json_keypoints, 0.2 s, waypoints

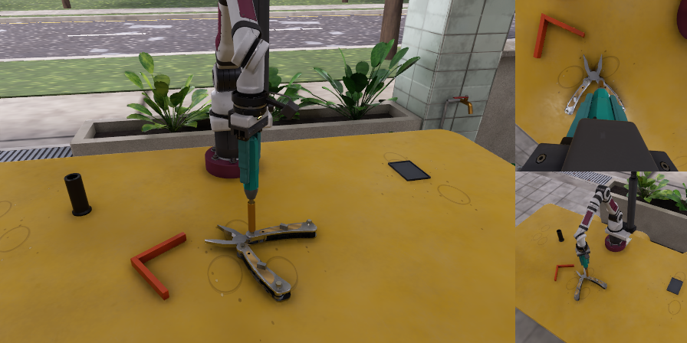R 385 0 182, -2 -2 -100, -78 63 0, 30. Camera 1041 -95 548, -87 15 -48, 17 99 0
{"arm": {"points": [387.3, 2.5, 302.3, 404.9, -15.3, 182.3, 365.8, 16.1, 182.4]}}

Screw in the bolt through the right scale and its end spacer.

{"arm": {"points": [385.0, 12.6, 317.3, 391.2, 4.3, 197.4, 375.5, 16.6, 197.4]}}
